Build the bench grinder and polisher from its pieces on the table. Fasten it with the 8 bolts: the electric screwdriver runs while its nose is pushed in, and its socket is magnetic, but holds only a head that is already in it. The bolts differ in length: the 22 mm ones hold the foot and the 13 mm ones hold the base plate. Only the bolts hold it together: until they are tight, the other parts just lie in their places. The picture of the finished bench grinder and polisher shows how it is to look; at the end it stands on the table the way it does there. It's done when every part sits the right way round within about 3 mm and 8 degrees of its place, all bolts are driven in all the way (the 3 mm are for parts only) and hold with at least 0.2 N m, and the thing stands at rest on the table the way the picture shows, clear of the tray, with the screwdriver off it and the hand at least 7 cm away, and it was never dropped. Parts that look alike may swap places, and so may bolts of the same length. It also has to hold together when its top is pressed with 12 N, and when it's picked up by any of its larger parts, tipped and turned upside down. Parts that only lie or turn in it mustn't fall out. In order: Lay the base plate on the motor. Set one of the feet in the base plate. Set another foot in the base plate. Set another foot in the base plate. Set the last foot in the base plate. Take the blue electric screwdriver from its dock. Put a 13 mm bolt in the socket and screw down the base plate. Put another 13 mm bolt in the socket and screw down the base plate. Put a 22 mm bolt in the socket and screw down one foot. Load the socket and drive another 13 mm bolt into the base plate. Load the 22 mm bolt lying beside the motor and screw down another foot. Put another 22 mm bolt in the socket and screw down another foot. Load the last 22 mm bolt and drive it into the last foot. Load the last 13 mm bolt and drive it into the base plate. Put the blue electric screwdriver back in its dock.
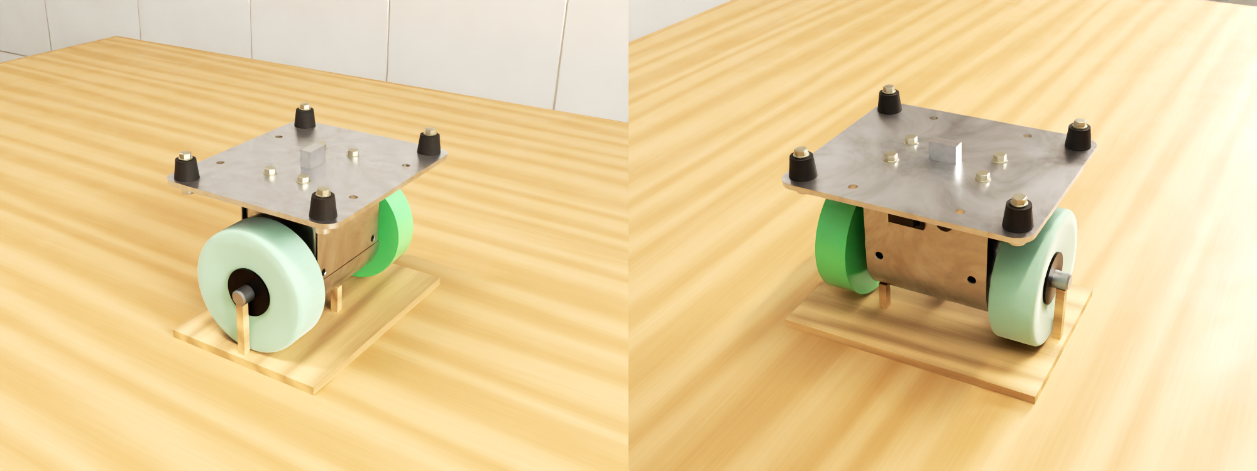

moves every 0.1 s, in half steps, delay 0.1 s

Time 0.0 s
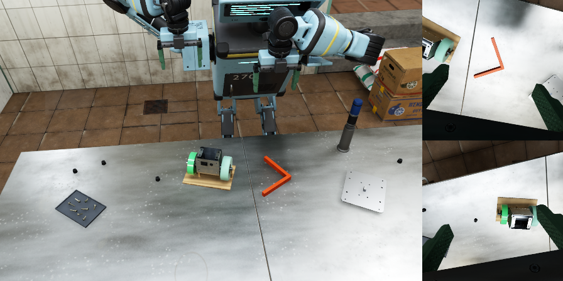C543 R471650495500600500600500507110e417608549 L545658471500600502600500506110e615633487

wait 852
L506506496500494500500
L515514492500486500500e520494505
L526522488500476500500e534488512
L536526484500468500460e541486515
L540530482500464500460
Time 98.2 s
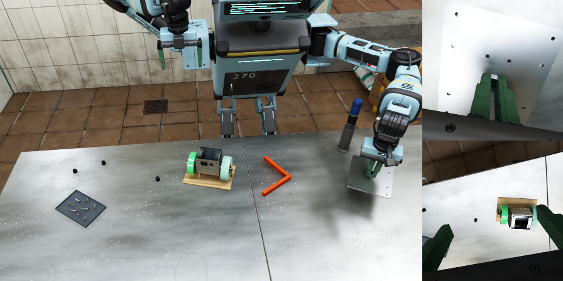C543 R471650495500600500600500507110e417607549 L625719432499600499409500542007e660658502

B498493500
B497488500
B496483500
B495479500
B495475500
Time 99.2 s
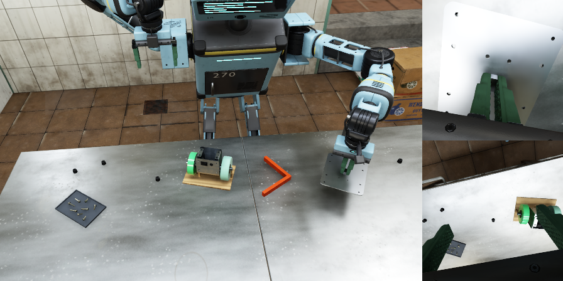C543 R448650499500600500600500507110e396607552 L603719436499600500409500542007e639658506

B491462500
B491462500
B492463500
B492465501
B492467501
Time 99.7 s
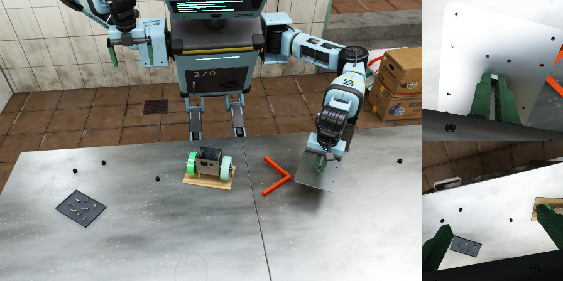C543 R426650502500600500600500507110e372607556 L581719440499600500409500542007e615658510

B493469500
B494471500
B494475500
B495479500
B496484500
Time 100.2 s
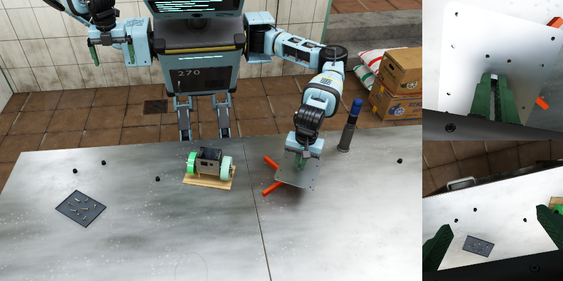C543 R412650504500600500600500507110e359607557 L567719442499600500409500542007e602658512

B497488500
B498493500
hold
hold
hold
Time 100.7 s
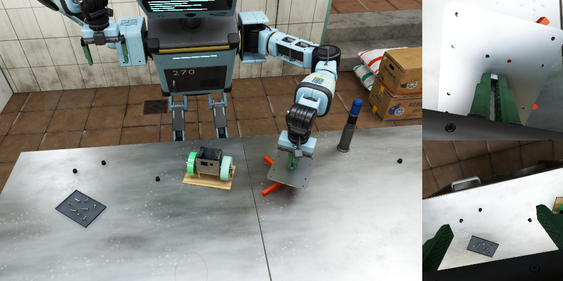C543 R408650505500600500600500507110e354607559 L563719443499600499409500542007e597658513

hold
hold
hold
hold
hold
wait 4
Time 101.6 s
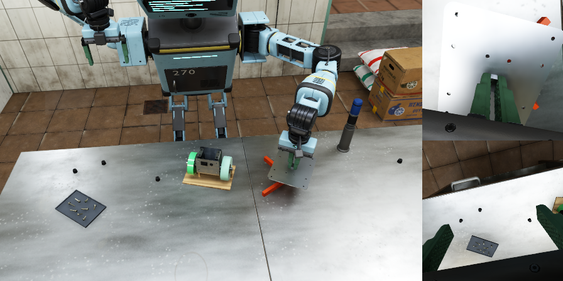C543 R408650505500600500600500507110e354607558 L563719443499600500409500542007e597658513

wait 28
R499506497500498500500 L499494502500502500500
R494520490496494500500 L496484500500508500500
R488540483494490499460 L488472503500516500500
R482562473492486498460 L471462506500524500500
R476578466487482498460 L454460509500532500500
R476588462486480498460 L443464508500534500500
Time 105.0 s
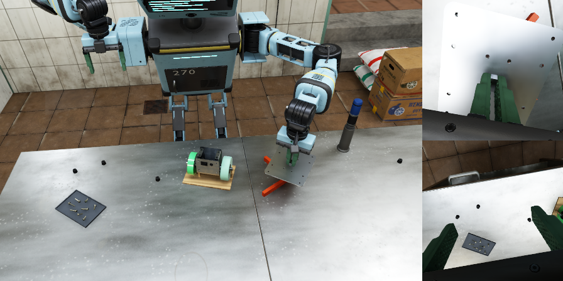C543 R406658501501600496599500514090e350612556 L560714443499600499414500552007e596656512

R476590462486478498460 L438472510501536498500
R477590460487478496466 L435480511500536500500
R478590458487478496500 L432484512502536501500
R477590460487478496500 L431486514502536501500
R477588460487478496500 L431486514500536500500
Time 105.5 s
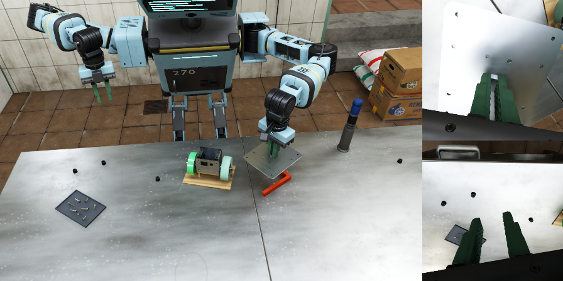C543 R400682491506599485594500533028e340630552 L543707446499600500436500577007e590653508

R476588462486478493500 L432488512500536500500e467488480
R476588462486478493500 L430490511500536500500
R476590462487478494500 L430490513500536500500
R478590463487480494500 L431490514500536500500
R479590465487480494500 L432490512500534500500
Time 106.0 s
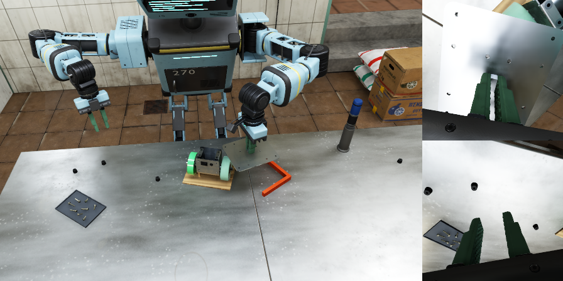C543 R393706480516596475585499552028e333655551 L524704449499600500466500594007e581651502

R482590469488478492500e502596514 L431490514500534500500
R484588473490480493500 L431492514500536500500
R490576480492484494500 L430496511500536500500
R494556488494490495500 L430502511502536501500
R496536494496494498500 L433508510500534500500
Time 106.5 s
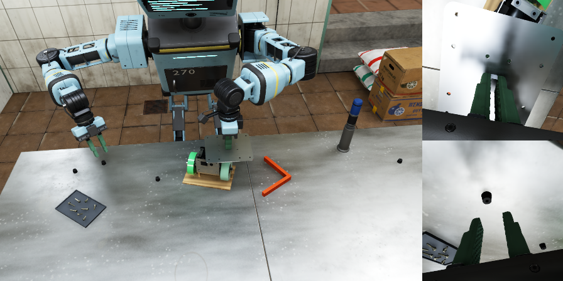C543 R389731472528591471573499568028e333678555 L504702453499600500502500600007e567651496

R498516499e503516504 L440516509500530500500
L452524508500524500500
R500500500 L471530506
L488528503
L496514500
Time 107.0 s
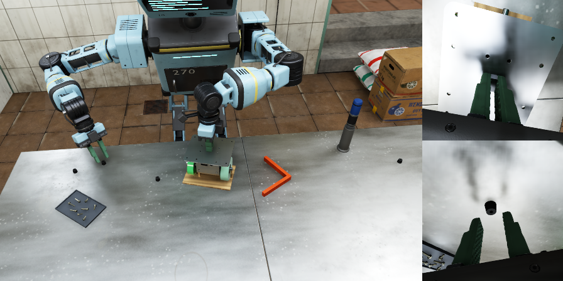C543 R389734472529591470572500569028e334680555 L492708455499600501522499598007e559654493

hold
hold
hold
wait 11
L499500502
hold
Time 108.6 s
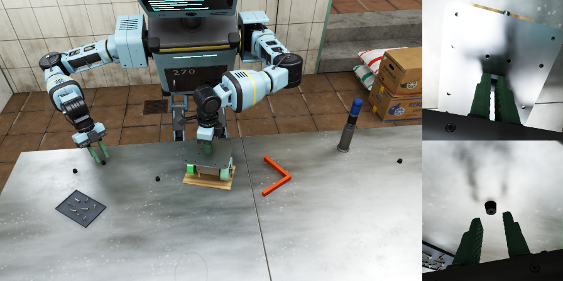C543 R389734472529591470572500569028e334680555 L491709455499600501522500598007e559654493

hold
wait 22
R500506500498500499500 L502500501
R499518502 L504504502500502500500
R499524502 L503506504
R499522502 L501506503
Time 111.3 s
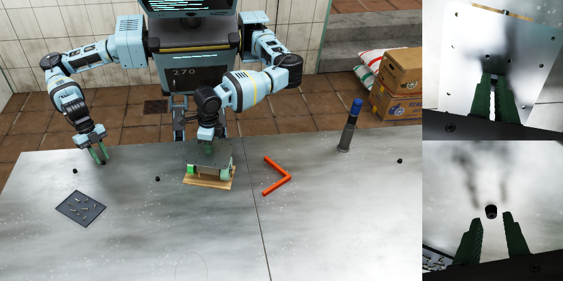C543 R389737472529591469572500569028e334682556 L492710455499600501522500597007e559655493

R500514500 L500504500
R500506500 L500502500
hold
R500498500500500500473
R500500500 L500500500
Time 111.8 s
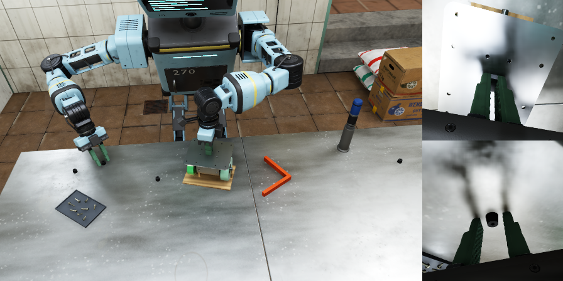C543 R389739472529591469572500569025e334683556 L492711455499600501522500597007e560655493

hold
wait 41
L498500499
hold
hold
hold
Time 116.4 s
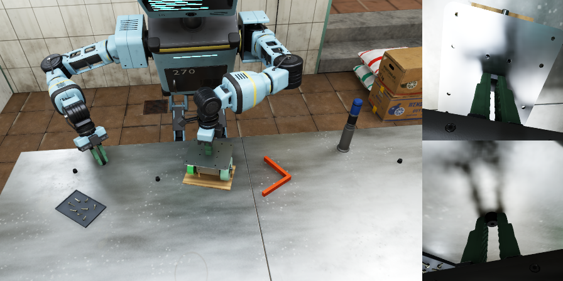C543 R389739472529591469572500569014e334683556 L492711455499600500522500597007e559655493

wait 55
L500500500500500500517
hold
hold
hold
R500498500 L500498500
R502484501 L507484499
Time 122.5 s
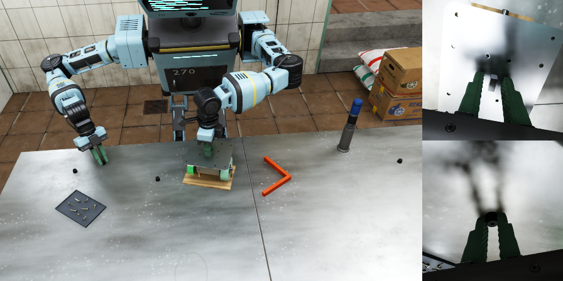C543 R389739472529591469572500569014e334683556 L492711455499600501522500597024e559655493

R509468500500496500500 L516466499500496500503
R530452501500490500500 L545458495496484503500
R553440501500484500500 L574462489494474504500e567474523
R572442502500482500500e522556455 L596472486493468505500
R585450499500480500500 L603482485495464506500
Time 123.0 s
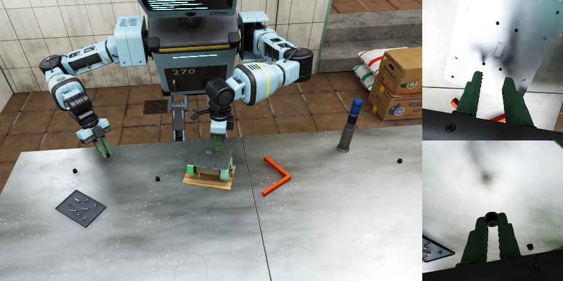C543 R397727472532591472566500575014e334682552 L503703454498600497509503600027e568651496

R592462498500480500500 L604490486495464506500
R595466497500480500500 L605492484493464505500
R597470498500478500500 L607498485493464505500
R597470498500478500500 L607498485495464506500e566502547
R597470498501480498500e568532415 L605498484495464506500
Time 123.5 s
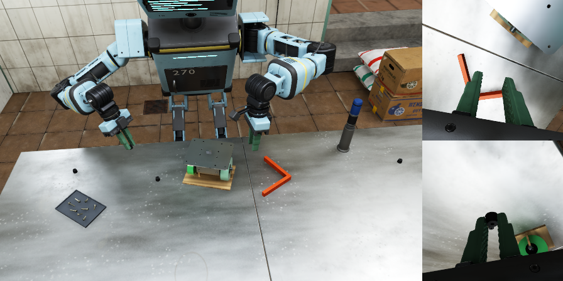C543 R422718472536591478550500586014e347699532 L532700450494599490475508596027e589652507

R595472497499480497500 L605496484493464505500e553504548
R596474499500480500500 L609500486494466504500
R597466498500480500500e573494422 L609492486493466505500
R598470499500478500500 L610500489493464505500
R598472499499478497500e563468433 L609504490493464505500
